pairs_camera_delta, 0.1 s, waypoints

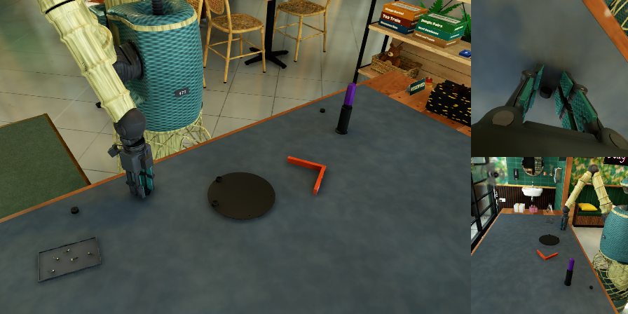R -289 92 1187, -1 80 60, 49 -52 70, 32. Camera 830, 3 -79 -61

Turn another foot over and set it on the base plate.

position x=+2 y=-3 z=-5 rotation rx=+4.6 ry=-5.0 rz=+6.6
